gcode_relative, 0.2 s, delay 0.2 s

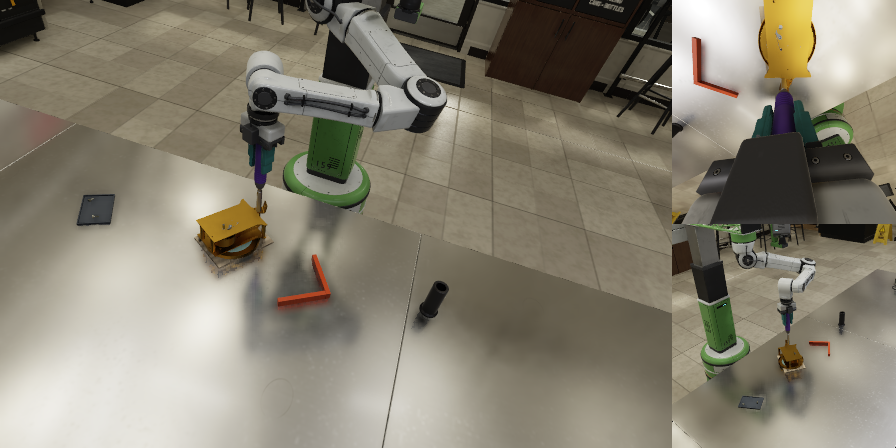R 657 -33 240, -1 0 -100, -39 -92 0, 29. Base. Camera 1426 272 846, -73 -9 -68, -28 95 17

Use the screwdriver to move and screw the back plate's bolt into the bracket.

G91 G1 X-0.7 Y0.5 Z-1.1 A0.0 B0.0 C0.0 S0.9
